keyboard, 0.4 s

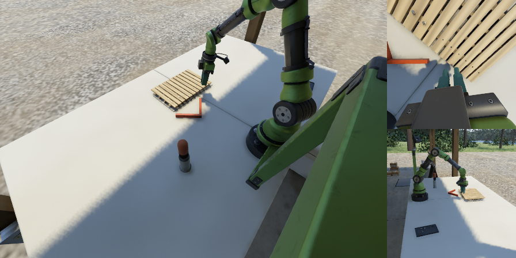R 58 463 670, -12 99 -2, -15 0 99, 14. Camera 1297, 0 80 59, 100 0 0

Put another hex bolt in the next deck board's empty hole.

> d86 r3 w39 i1 l9 z4
